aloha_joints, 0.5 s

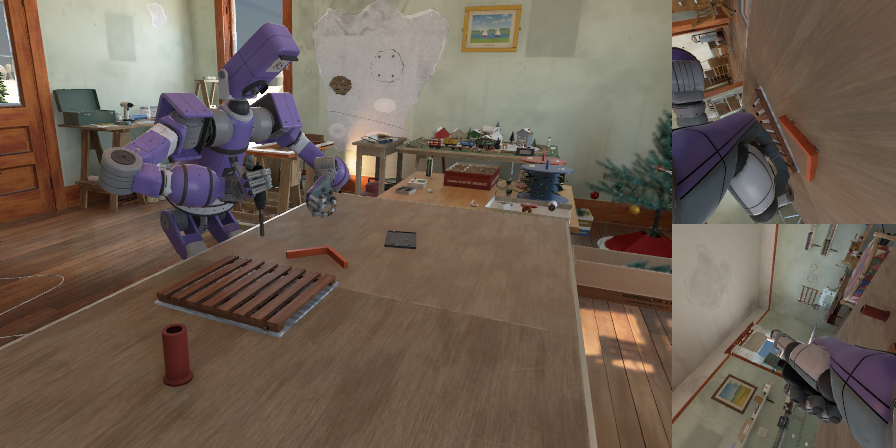R joints 94 66 -92 134 133 87 22, 536 -215 1020, 83 44 33, 45 -89 5, 0, tips 66 95 79, 21 34 77, 5 29 64, -11 28 61. L joints 60 42 -43 130 44 -49 -78, 501 27 852, 90 -21 -38, 31 92 24, 0, tips 17 -41 107, 19 -51 108, 7 -45 63, -10 -43 56. Torso joints 320. Base. Camera 1390 -1004 1237, -62 73 -29, 76 65 2
[1.042, 0.738, -0.743, 2.275, 0.762, -0.851, -1.357, 0.00, 0.017, -0.041, 0.107, 0.019, -0.051, 0.108, 0.007, -0.045, 0.063, -0.010, -0.043, 0.056, 1.644, 1.143, -1.605, 2.341, 2.318, 1.513, 0.391, 0.00, 0.066, 0.095, 0.079, 0.021, 0.034, 0.077, 0.005, 0.029, 0.064, -0.011, 0.028, 0.061, 0.320, 0.000, 0.000, 0.000]

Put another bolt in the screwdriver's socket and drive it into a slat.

[1.038, 0.739, -0.745, 2.273, 0.762, -0.847, -1.359, 0.00, 0.020, -0.056, 0.094, 0.021, -0.042, 0.104, 0.007, -0.045, 0.063, -0.010, -0.043, 0.056, 1.744, 0.930, -1.552, 2.293, 2.433, 1.320, 0.440, 0.00, 0.064, 0.096, 0.079, 0.021, 0.034, 0.073, 0.005, 0.031, 0.061, -0.011, 0.029, 0.059, 0.321, 0.000, 0.000, 0.000]
